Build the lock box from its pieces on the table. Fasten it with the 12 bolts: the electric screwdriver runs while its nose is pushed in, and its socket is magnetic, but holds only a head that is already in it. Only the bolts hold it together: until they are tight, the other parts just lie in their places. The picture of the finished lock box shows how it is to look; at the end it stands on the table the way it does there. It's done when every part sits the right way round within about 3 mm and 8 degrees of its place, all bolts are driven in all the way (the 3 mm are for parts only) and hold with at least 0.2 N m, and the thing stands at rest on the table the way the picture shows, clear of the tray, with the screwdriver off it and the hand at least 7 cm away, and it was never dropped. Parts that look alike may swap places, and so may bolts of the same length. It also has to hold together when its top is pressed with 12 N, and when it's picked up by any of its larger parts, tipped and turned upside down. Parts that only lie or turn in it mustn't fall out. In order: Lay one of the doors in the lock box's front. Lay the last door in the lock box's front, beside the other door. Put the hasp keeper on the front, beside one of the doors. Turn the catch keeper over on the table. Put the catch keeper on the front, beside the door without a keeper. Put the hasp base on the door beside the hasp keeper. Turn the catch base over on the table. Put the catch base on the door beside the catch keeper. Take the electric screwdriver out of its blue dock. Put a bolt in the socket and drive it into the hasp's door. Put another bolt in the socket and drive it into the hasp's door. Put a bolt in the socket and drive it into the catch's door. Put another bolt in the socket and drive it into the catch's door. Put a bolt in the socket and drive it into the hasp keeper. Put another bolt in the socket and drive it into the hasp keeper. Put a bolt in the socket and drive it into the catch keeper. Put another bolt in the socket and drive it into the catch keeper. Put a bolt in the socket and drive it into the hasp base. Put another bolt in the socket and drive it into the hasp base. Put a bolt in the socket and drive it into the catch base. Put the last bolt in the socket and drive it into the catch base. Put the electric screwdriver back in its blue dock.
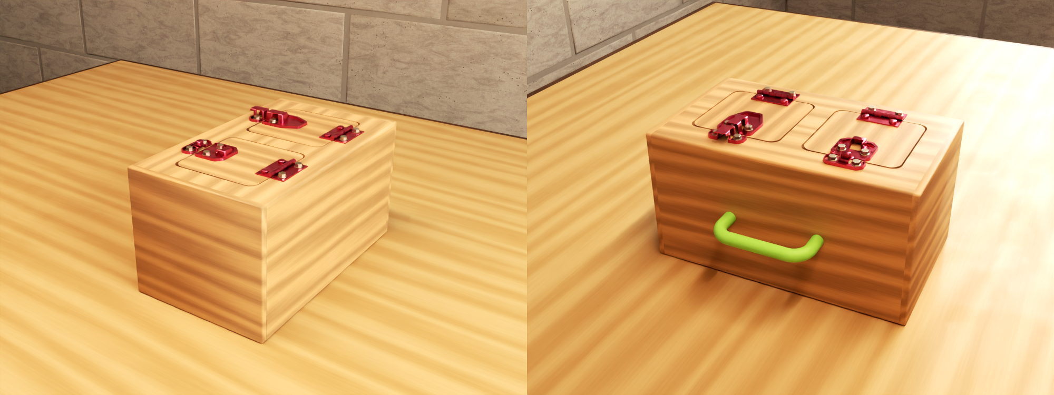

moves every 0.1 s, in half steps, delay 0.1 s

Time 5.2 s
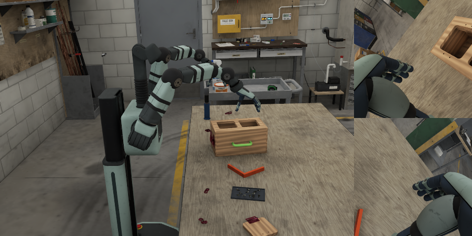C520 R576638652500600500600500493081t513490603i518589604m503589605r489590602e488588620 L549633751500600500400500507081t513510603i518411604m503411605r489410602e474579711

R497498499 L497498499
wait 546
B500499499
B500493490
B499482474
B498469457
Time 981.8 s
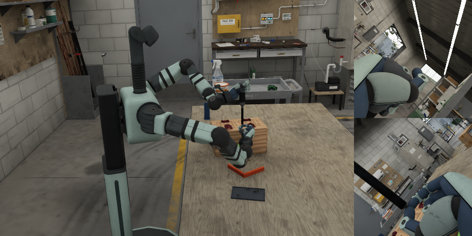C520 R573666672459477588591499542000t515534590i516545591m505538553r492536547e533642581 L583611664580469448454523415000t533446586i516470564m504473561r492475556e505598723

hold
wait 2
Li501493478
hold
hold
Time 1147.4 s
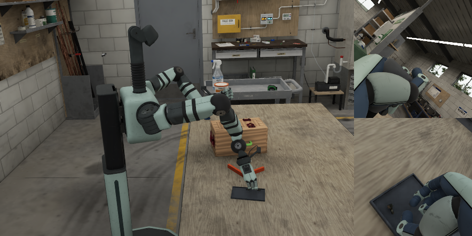C520 R577714600528595514504514401003t515528591i515550591m506536563r492534555e536612596 L559628688512470405405523481000t533446586i517470564m504472561r492474555e491616762

L499510498
L499510498i500493478
Lr501489486
hold
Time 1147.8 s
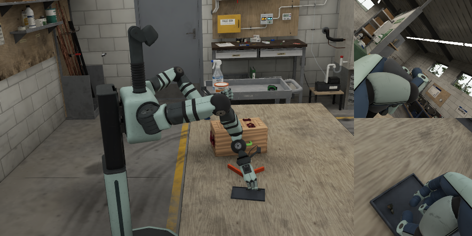C520 R577714600528595514504514401003t515528591i515550591m506536563r492534555e536612596 L559629688512471405405523481000t533446586i516470564m504472561r492474555e491616762

L498510501
hold
hold
hold
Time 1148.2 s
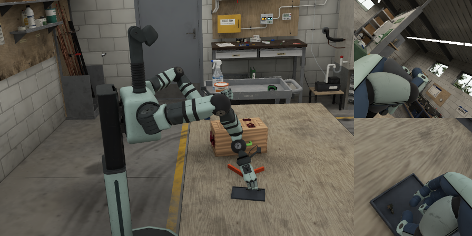C520 R577714600528595514504514401003t515528591i515550591m506536563r492534555e536612596 L559629688512471405405523481000t533446586i516470564m504472561r492474555e491616762

L500510500
hold
hold
hold
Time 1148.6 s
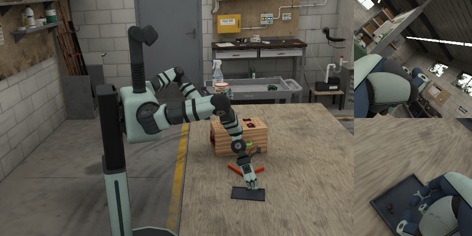C520 R577714600528595514504514401003t515528591i515550591m506536563r492534555e536612596 L559629688512471405405523481000t533446586i516470564m504472561r492474555e491616762

hold
hold
L500510500m501489484
hold
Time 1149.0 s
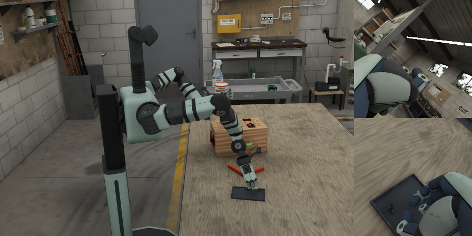C520 R577714600528595514504514401003t515528591i515550591m506536563r492534555e536612596 L559629688512471405405523481000t533446586i516470564m505472561r492474555e491616762

hold
L498510501
hold
hold
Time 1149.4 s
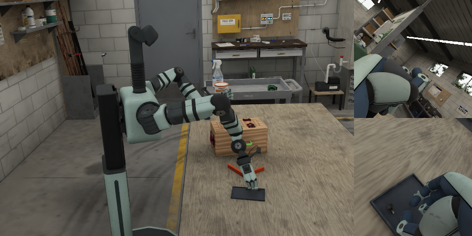C520 R577714600528595514504514401003t515528591i515550591m506536563r492534555e536612596 L559629688512471405405523481000t533446586i516470564m505472561r492474555e491616762

hold
hold
Li501494478
hold
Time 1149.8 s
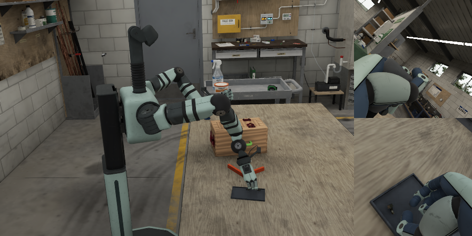C520 R577714600528595514504514401003t515528591i515550591m506536563r492534555e536612596 L559630688512471405405523481000t533446586i516470564m505472561r492474555e491617762

hold
hold
L497510499
hold
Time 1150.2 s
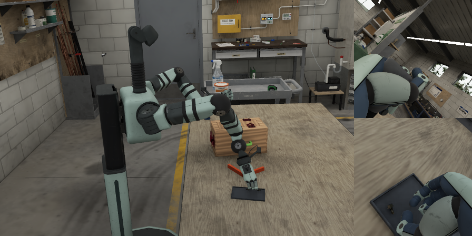C520 R577714600528595514504514401003t515528591i515550591m506536563r492534555e536612596 L559630688512471405405523481000t533446586i517470564m505472561r492474555e491617762

L499508498498500501500
L500508500
hold
Lm500490484
